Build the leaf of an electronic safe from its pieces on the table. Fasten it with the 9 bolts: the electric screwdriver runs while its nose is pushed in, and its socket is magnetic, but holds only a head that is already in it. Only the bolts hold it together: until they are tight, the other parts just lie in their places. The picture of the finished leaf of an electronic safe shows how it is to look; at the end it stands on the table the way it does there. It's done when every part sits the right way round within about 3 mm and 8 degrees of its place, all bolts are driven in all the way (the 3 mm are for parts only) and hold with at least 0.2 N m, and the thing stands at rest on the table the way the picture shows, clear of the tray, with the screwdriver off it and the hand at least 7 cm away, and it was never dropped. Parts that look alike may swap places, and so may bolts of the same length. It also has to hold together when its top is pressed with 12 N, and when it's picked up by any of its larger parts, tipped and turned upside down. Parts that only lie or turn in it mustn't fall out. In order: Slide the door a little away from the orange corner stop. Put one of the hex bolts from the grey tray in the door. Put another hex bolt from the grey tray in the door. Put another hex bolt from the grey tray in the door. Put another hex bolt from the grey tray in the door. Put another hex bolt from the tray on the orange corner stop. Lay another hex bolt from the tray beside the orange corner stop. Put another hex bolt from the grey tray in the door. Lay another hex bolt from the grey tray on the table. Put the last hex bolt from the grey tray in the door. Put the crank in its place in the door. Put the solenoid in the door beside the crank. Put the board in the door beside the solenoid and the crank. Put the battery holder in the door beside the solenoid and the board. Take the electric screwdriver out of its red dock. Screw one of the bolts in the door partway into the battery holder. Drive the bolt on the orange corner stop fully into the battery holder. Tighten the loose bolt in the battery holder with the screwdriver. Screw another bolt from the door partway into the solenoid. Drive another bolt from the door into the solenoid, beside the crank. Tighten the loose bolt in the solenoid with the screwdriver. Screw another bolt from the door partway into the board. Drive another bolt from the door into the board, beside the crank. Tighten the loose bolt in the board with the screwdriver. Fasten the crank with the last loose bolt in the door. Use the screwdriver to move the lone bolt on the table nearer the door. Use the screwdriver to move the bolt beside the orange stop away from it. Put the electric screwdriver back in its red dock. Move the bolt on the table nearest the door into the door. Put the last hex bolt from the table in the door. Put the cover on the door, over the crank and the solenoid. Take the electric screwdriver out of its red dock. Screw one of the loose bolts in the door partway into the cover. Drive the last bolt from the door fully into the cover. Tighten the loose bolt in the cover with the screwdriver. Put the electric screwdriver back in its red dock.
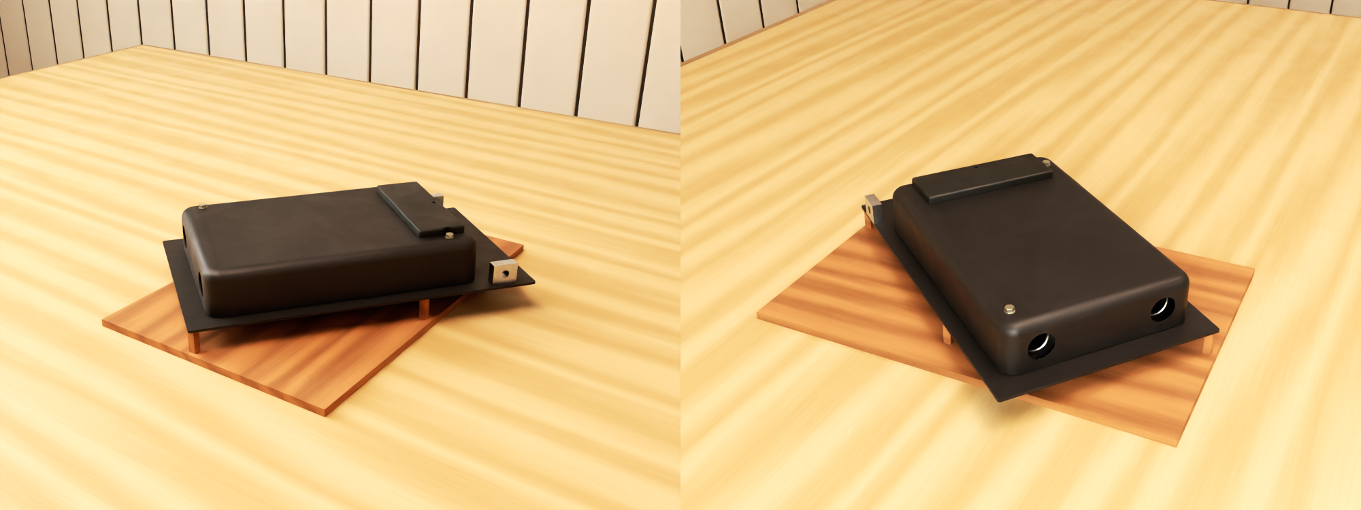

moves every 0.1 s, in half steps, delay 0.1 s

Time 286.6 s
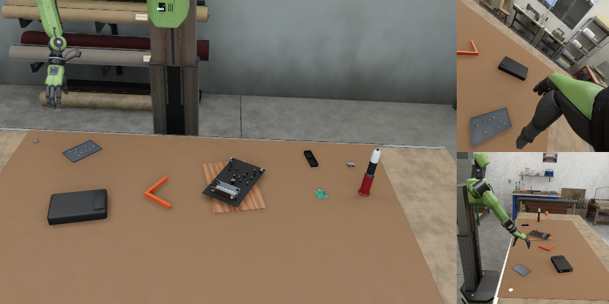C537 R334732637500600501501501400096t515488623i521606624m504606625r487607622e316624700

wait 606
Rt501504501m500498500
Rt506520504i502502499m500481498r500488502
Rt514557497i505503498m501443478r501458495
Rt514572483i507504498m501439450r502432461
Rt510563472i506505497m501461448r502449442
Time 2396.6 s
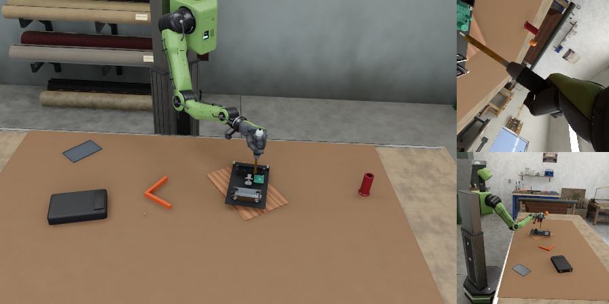C537 R538739570505507400600504505000t535564603i520538567m506537567r490535560e459745666

hold
hold
Rm499510492
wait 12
Rr500510493
Rm500510492
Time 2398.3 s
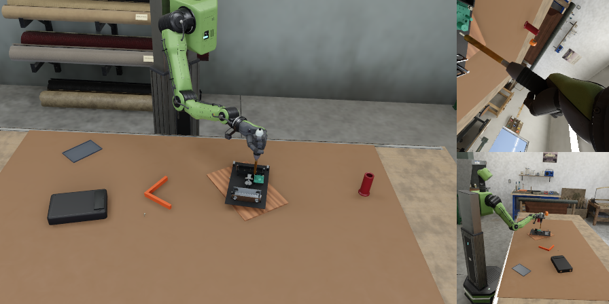C537 R538739570505507400600504505000t535564603i520538567m505537567r491535560e459745666

hold
hold
hold
hold
Rr499510493
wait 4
Rr498509493
hold
hold
hold
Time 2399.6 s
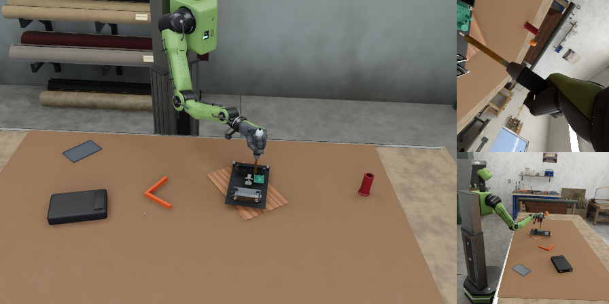C537 R538739570505507400600504505000t535564603i520538567m505537567r490535560e459745666

hold
hold
Rr500510493
Ri500507490
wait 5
Ri501507490
hold
hold
hold
hold
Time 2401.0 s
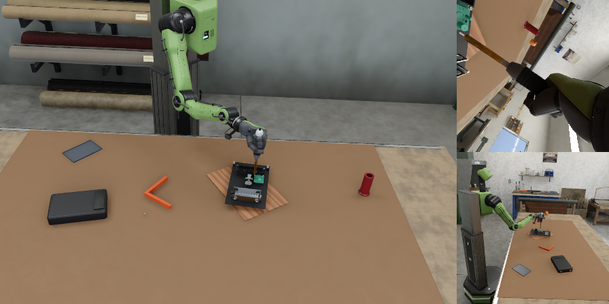C537 R538739570505507400600504505000t535564603i520538567m505537567r491535560e459745666

hold
Rr499509493
Rm501510492
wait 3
Rm500510492
hold
hold
Rm499510492
hold
hold
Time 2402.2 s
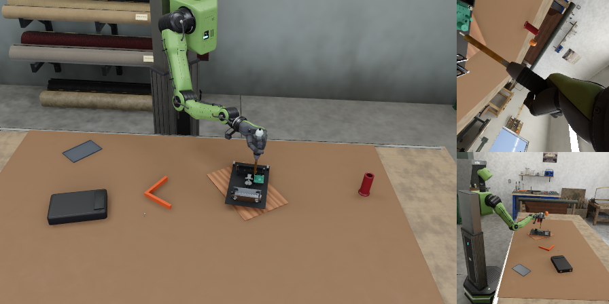C537 R538739570505507400600504505000t535564603i520538567m505537567r490535560e459745666

hold
hold
hold
hold
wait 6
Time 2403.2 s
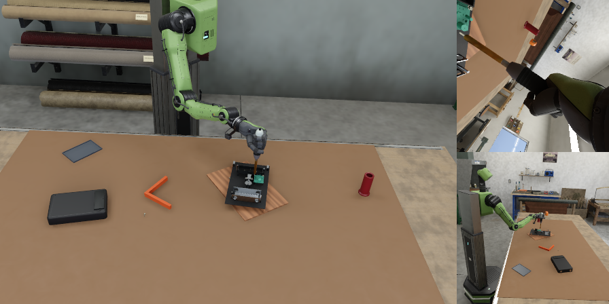C537 R538739570505507400600504505000t535564603i520538567m505537567r490535560e459745666

hold
hold
hold
hold
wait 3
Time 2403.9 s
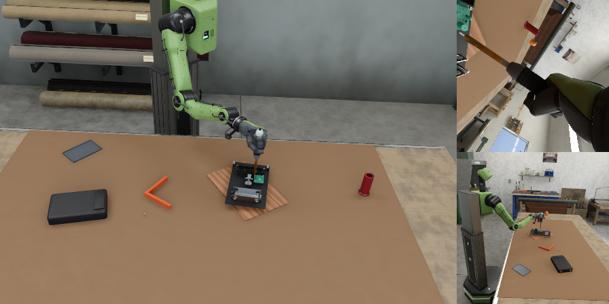C537 R538739570505507400600504505000t535564603i520538567m505537567r490535560e459745666

Rm500510492
hold
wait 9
Ri501507491
hold
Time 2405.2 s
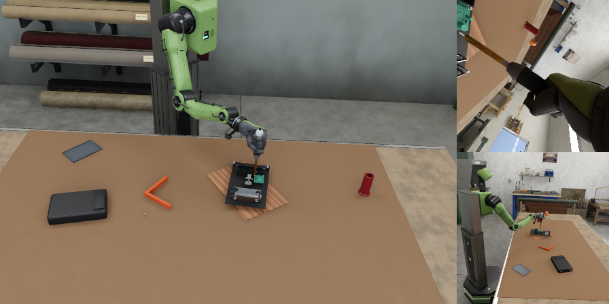C537 R538739570505507400600504505000t535564603i520538567m505537567r490535560e459745666

hold
hold
Rm501510492
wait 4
Rm499510492r498509492
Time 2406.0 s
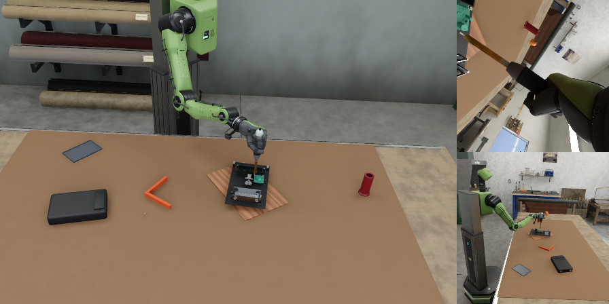C537 R538739570505507400600504505000t535564603i520538567m506537567r491535560e459745666

hold
hold
hold
Rr499509493
hold
hold
Rr500510493
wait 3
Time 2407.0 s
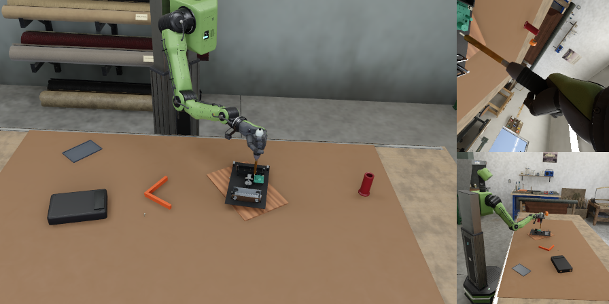C537 R538739570505507400600504505000t535564603i520538567m505537567r491535560e459745666

hold
Ri501507490
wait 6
R502504502500500500500
R504512502498498500500
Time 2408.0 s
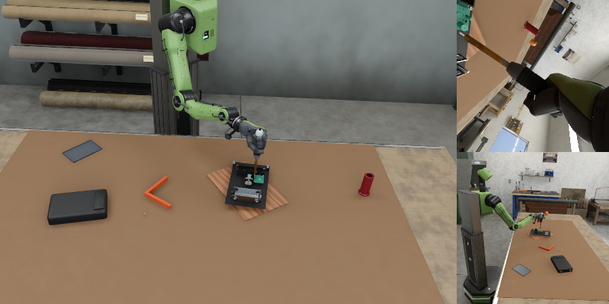C537 R538739570505507400600504506000t535564603i520538567m505537567r491535560e459745666

R504516500
R504516500i500507490
R502510500
R502510502
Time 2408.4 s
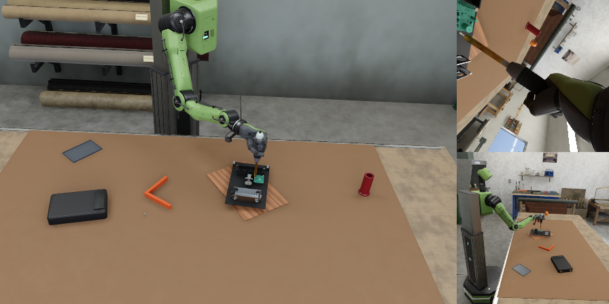C537 R538742570506506400600504506000t535564603i520538567m505537567r491535560e460745666

R500508502
R500506504
R500504502
Rm501509492
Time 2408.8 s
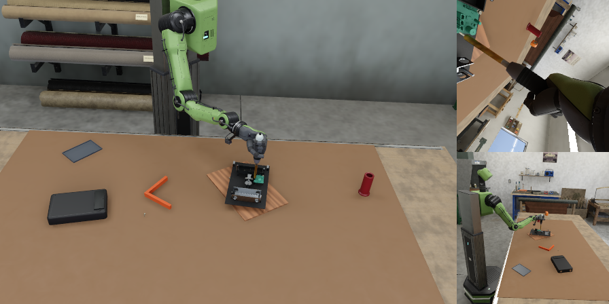C537 R538744570506506400600504506000t535564603i520538567m505537567r491535560e460745667

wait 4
Ri501507490m500510492
hold
hold
Rm499510492
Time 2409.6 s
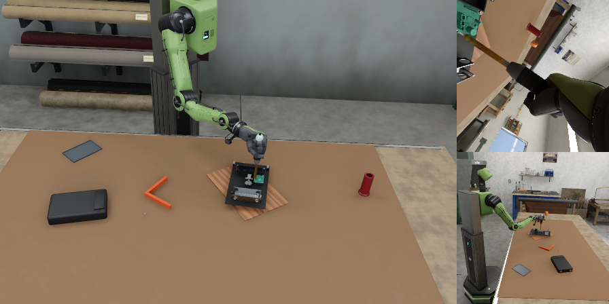C537 R538744569506506400600504506000t535564603i520538567m506537567r491535560e460745667

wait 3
Rr498509493
hold
hold
Ri501507491
hold
Rr500509493
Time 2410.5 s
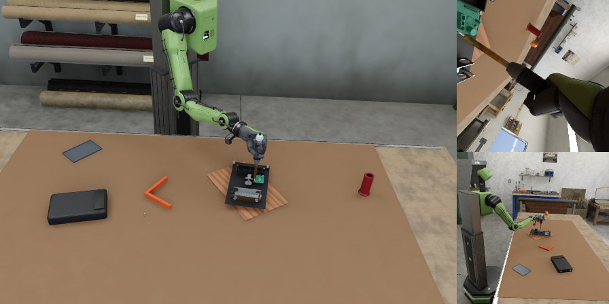C537 R538744569506506400600504506000t535564603i520538567m505537567r490535560e460745667

hold
hold
hold
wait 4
Rm501510492
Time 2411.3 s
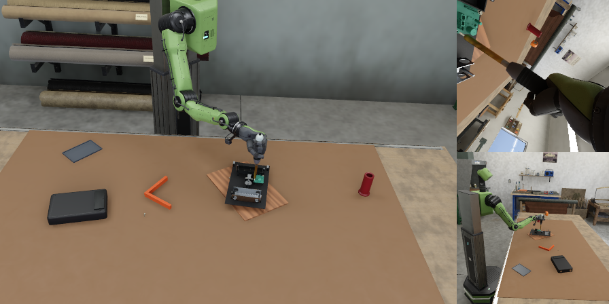C537 R538744569506506400600504506000t535564603i520538567m506537567r490535560e460745667

hold
hold
hold
hold
hold
Rm499510492
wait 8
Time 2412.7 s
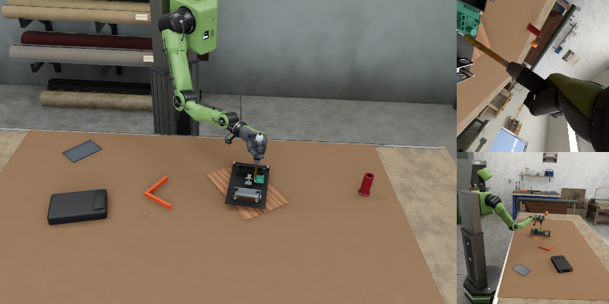C537 R538744569506506400600504506000t535564603i520538567m505537567r490535560e460745667

hold
hold
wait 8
Ri500507490
Rm500510492
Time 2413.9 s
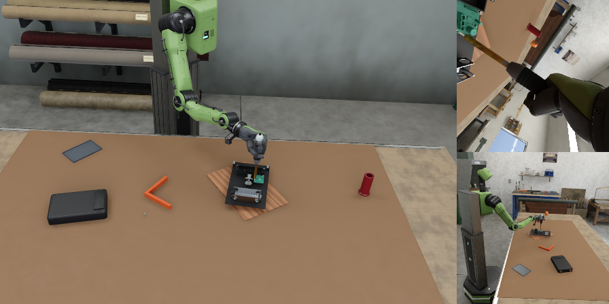C537 R538744569506506400600504506000t535564603i520538567m505537567r490535560e460745667

hold
hold
hold
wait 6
Ri501507491
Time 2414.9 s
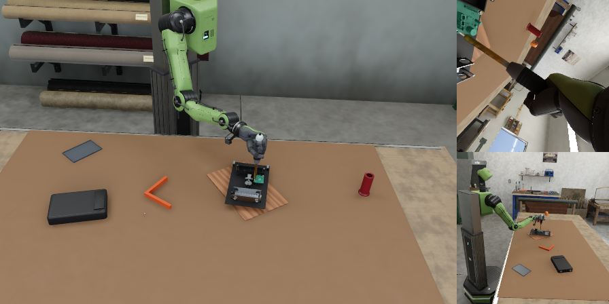C537 R538744569506506400600504506000t535564603i520538567m505537567r490535560e460745667

hold
hold
hold
hold
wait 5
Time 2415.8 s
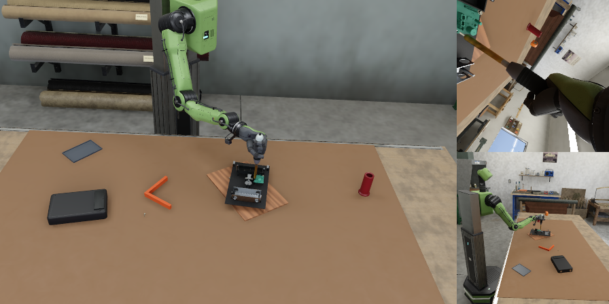C537 R538744569506506400600504506000t535564603i520538567m505537567r490535560e460745667

hold
hold
hold
Rm501510492
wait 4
Rm499510492
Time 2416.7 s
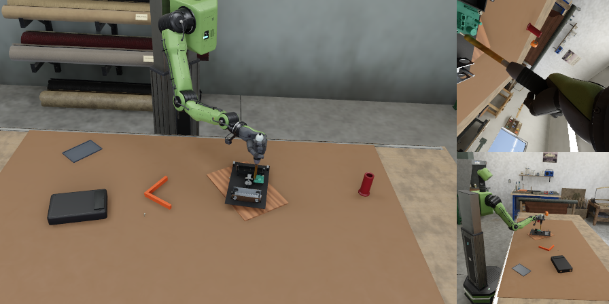C537 R538744569506506400600504506000t535564603i520538567m506537567r491535560e460745667

hold
hold
hold
hold
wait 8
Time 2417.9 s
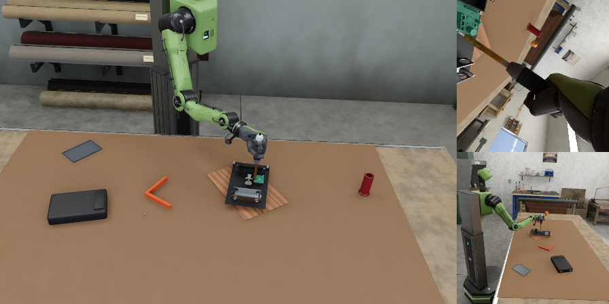C537 R538744569506506400600504506000t535564603i520538567m505537567r490535560e460745667

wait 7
Ri501507490
hold
hold
hold
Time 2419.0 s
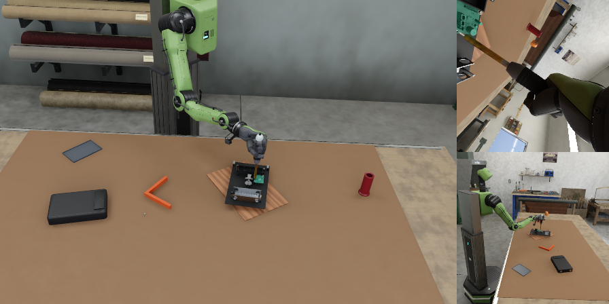C537 R538744569506506400600504506000t535564603i520538567m505537567r490535560e460745667

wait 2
R502500502
R502504500
R502504500
R502502500
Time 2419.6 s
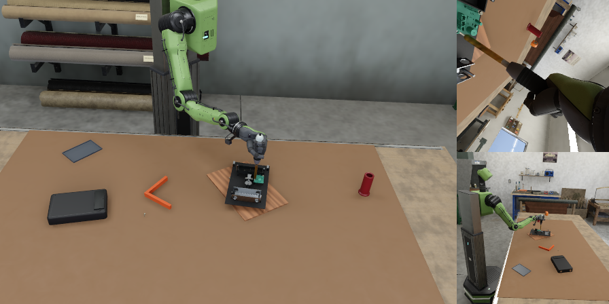C537 R539745569506506400600504506000t535564603i520538567m505537567r491535560e460745667

hold
hold
hold
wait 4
Rm501510492
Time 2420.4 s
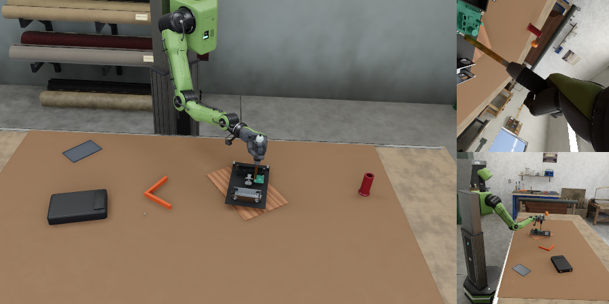C537 R539745569506506400600504506000t535564603i520538567m505537567r491535560e460745667

hold
hold
hold
hold
Rm499509492
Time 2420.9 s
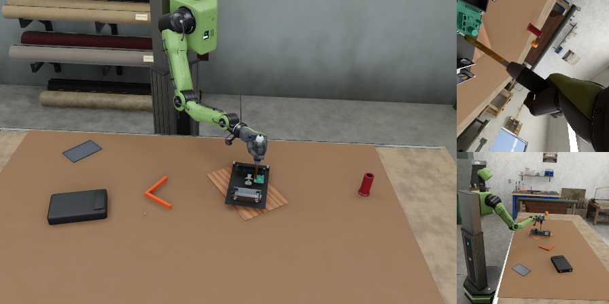C537 R539745569506506400600504506000t535564603i520538567m506537567r491535560e460745667

hold
hold
hold
hold
R502500504r499509493
hold
hold
R500500502
hold
hold
hold
hold
hold
hold
hold
Ri500507491
Rm500510492
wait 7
R500498502
hold
R500500500
Ri501507490
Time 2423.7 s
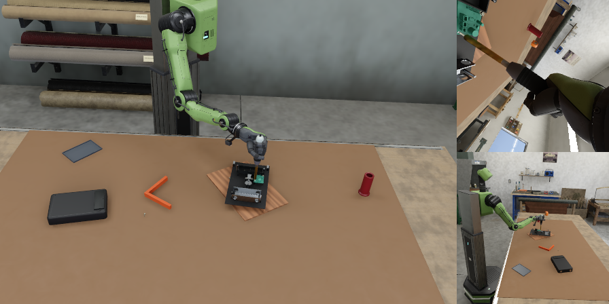C537 R539746569506506400600504506000t535564603i520538567m505537567r490535560e460745667

R500500502
hold
R500500504
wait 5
R500502504
hold
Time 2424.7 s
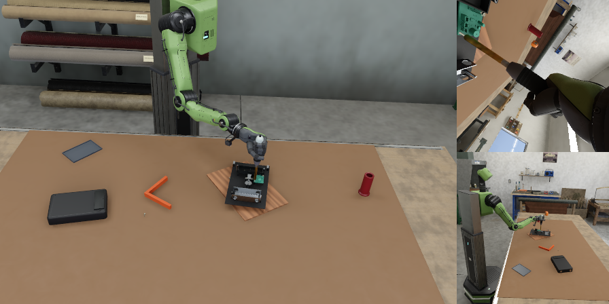C537 R539746569506506400600504506000t535564603i520538567m505537567r490535560e460745667

Ri501507491
hold
hold
hold
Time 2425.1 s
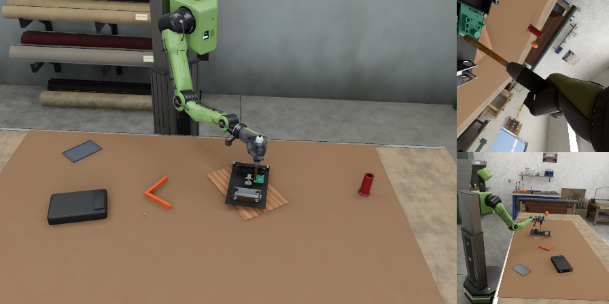C537 R539747569506506400600504507000t535564603i520538567m505537567r490535560e460745667

hold
hold
hold
hold
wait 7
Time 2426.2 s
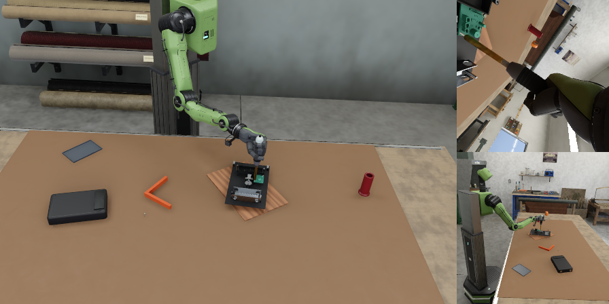C537 R539747569506506400600504507000t535564603i520538567m505537567r490535560e460745667

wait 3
R500500504
R500502504
R500502502
hold
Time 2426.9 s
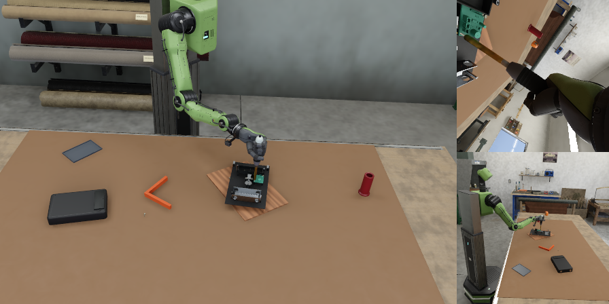C537 R538747570506506400600504507000t535564603i520538567m505537567r490535560e460746667

hold
hold
hold
hold
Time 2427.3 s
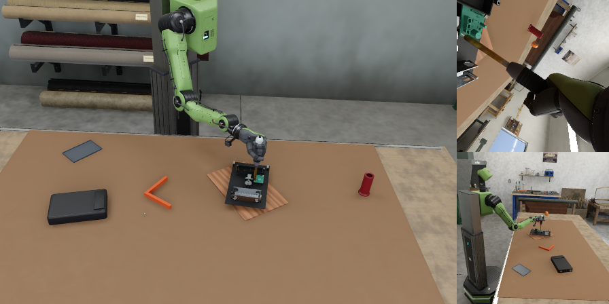C537 R539747569506506400600504507000t535564603i520538567m505537567r490535560e460745667

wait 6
Rr500510493
hold
hold
hold
hold
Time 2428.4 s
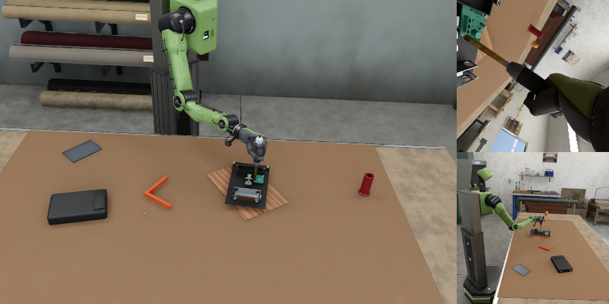C537 R538747569506506400600504507000t535564603i520538567m505537567r491535560e460745667

hold
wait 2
R500500502r499509493
R500502502
R500502504500500500500
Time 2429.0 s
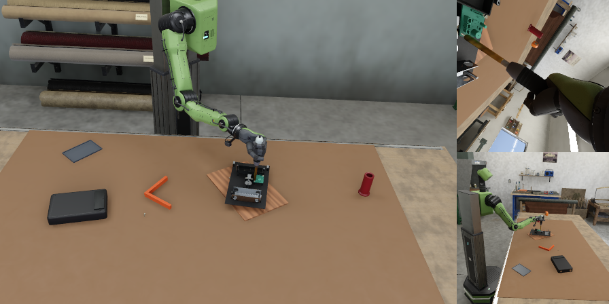C537 R538747569506506400600504507000t535564603i520538567m505537567r491535560e460745667

R502500506
R502500504
hold
R502500500r499509493
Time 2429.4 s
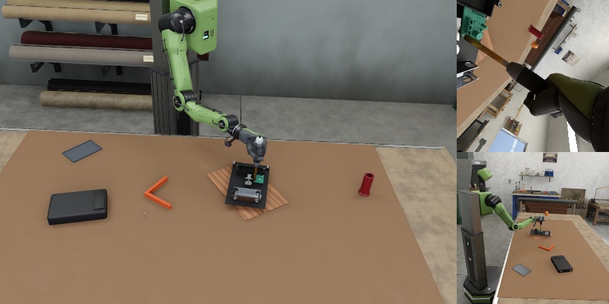C537 R539748570507506400600504507000t535564603i520538567m505537567r491535560e460746667

hold
Ri500507490
hold
hold
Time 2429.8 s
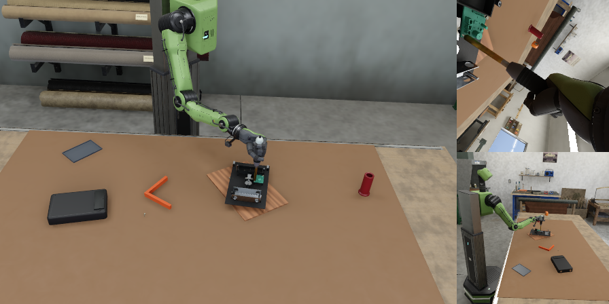C537 R539748570507506400600504507000t535564603i520538567m505537567r491535560e460746667

R498500500
R500500500
hold
R500502502
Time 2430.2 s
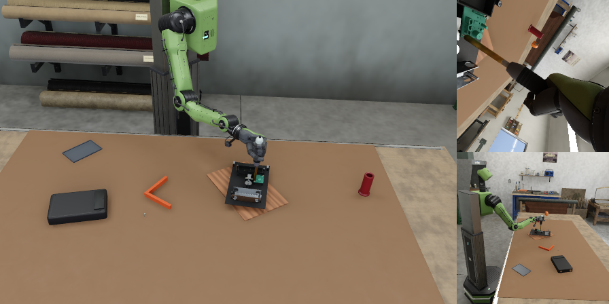C537 R539748570506506400600504507000t535564603i520538567m505537567r490535560e460746667

hold
R498502500
R500504498i501507490
R500506498
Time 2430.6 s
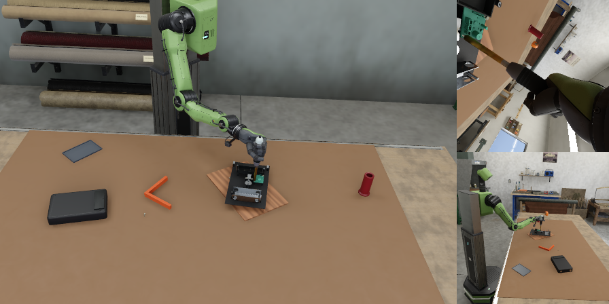C537 R538748570506506400600504507000t535564603i520538567m505537567r490535560e460745667

R500506496
hold
R498506496
Ri501507491
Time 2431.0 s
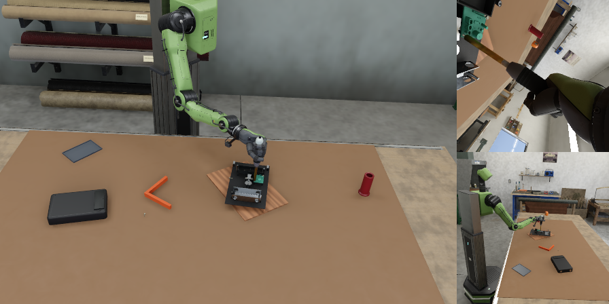C537 R539748569506506400600504507000t535564603i520538567m505537567r490535560e460745667

R498508498
hold
R498508498
R498508496
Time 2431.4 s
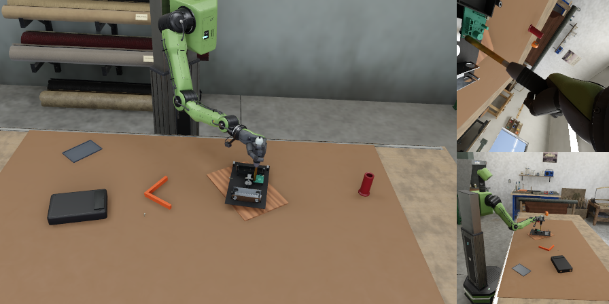C537 R538748569506506400600504507000t535564603i520538567m505537567r490535560e460745667

R498508496
hold
hold
hold
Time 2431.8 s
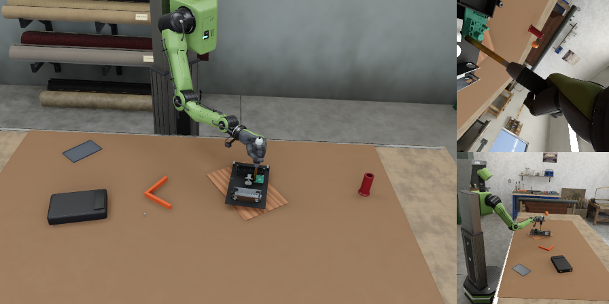C537 R538749569506507400600503507000t535564603i520538567m505537567r490535560e460745667

R498508498
hold
R498508496
R498508496
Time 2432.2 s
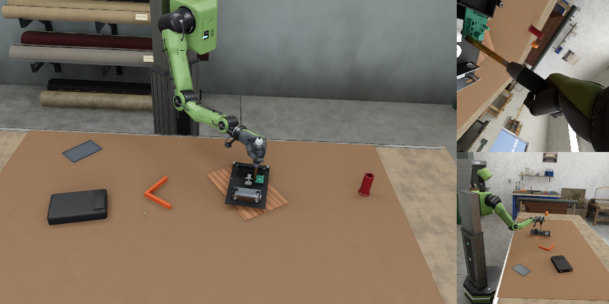C537 R538749569506507400600503507000t535564603i520538567m505537567r490535560e460745667

hold
hold
hold
hold
